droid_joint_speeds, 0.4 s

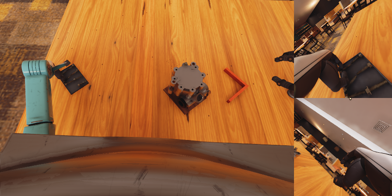R joints -34 35 38 121 121 -30 -72, 394 -396 231, 72 27 -64, 60 23 77, 48, tips 15 16 124, 21 78 125, 4 79 125. L joints 12 12 16 92 -5 -66 35, 481 440 1, 8 -7 -99, -68 -73 0, 2, tips 18 -34 107, 18 -60 108, 6 -43 74. Torso joints 322. Base. Head 3 66. Camera 122 3 594, 40 2 -92, 4 -100 0

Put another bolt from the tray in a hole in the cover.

[0.00, 0.00, 0.00, 0.00, 0.00, 0.00, 0.00, 0.50, 0.000, 0.000, 0.000, 0.000, 0.000, 0.000, 0.000, 0.000, 0.000, 0.01, 0.00, 0.00, -0.03, -0.01, 0.02, 0.00, 1.00, 0.000, -0.007, 0.000, 0.003, 0.016, 0.000, 0.000, 0.000, 0.000, 0.000, 0.000, 0.000, 0.000, 0.00, 0.00]
